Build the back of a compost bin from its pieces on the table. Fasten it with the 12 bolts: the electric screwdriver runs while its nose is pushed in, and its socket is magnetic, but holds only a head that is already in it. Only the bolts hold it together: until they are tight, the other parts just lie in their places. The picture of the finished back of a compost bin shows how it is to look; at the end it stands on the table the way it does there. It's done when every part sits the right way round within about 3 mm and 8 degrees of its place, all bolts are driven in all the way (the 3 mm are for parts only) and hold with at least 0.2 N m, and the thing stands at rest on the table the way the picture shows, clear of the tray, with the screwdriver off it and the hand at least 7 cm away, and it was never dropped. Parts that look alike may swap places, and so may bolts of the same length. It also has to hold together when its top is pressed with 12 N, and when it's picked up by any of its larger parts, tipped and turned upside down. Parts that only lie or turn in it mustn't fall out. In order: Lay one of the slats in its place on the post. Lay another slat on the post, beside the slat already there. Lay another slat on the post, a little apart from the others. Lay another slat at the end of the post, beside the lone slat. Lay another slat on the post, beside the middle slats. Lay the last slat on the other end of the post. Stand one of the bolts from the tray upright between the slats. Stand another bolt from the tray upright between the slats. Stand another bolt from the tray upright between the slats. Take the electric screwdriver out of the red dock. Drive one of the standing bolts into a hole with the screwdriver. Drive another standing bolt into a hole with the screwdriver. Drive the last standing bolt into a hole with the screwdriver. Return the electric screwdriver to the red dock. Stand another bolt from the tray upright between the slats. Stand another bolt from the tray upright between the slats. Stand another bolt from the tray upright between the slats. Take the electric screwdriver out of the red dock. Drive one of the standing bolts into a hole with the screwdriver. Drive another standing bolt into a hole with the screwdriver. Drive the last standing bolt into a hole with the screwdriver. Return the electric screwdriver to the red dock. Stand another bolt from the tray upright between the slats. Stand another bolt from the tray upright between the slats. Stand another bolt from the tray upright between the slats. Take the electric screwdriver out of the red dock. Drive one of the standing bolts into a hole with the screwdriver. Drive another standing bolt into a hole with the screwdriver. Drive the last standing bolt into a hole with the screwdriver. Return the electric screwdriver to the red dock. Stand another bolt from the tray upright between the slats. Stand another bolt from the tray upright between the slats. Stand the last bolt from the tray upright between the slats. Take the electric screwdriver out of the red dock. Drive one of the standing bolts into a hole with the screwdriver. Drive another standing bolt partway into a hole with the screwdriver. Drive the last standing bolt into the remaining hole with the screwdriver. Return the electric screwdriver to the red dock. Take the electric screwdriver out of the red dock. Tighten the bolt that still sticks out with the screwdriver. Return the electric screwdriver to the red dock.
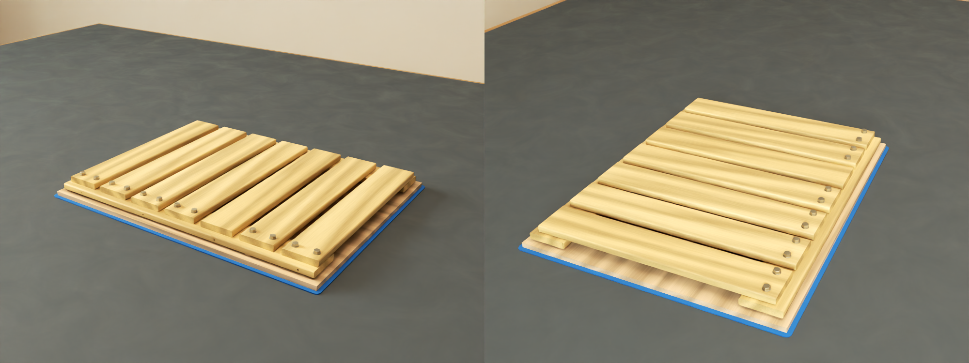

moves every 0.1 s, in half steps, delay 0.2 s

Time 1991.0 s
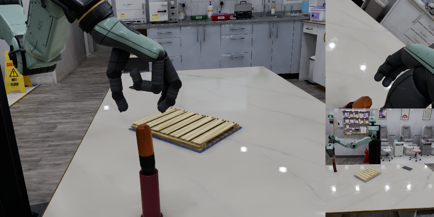C519 R486545401497600500600503501056t519518648i531593650m508594650r487548579e415528458

hold
hold
hold
hold
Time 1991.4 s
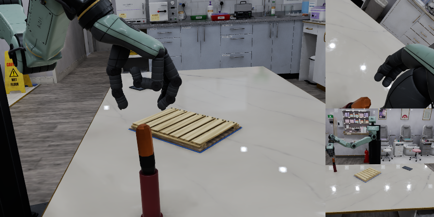C519 R486545401497600500600503501056t520518648i531593650m508594650r487548579e415528458

hold
hold
hold
hold
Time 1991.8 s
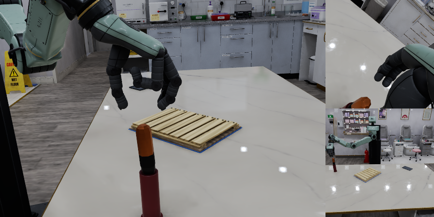C519 R486545401497600500600503501056t520518648i531593650m508594650r487548579e415528458

done
